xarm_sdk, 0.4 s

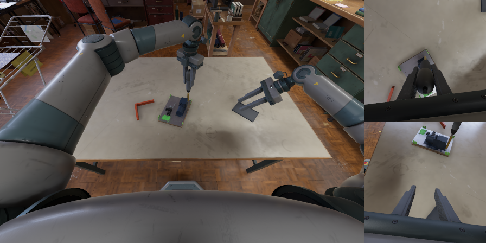R 568 -332 133, 8 64 -76, 99 -11 1, 50. L 691 -44 184, 0 0 -100, -66 -75 0, 34. Base. Head -1 56. Camera 127 -3 641, 55 0 -84, -1 -100 0
right.set_servo_cartesian([568.5, -332.3, 133.3, 179.1, -40.5, 84.6])
right.set_gripper_position(334)
left.set_servo_cartesian([691.4, -44.3, 183.6, 179.9, -0.1, -41.7])
left.set_gripper_position(227)
base.move(0.0, 0.0, 0.0)
head.move(-0.5, 56.5)

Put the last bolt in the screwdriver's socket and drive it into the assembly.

right.set_servo_cartesian([568.4, -332.3, 133.3, 179.1, -40.5, 84.6])
left.set_servo_cartesian([690.4, -42.3, 183.4, 179.9, -0.1, -41.7])
left.set_gripper_position(162)
base.move(0.1, 0.1, 0.0)
head.move(-0.7, 56.5)
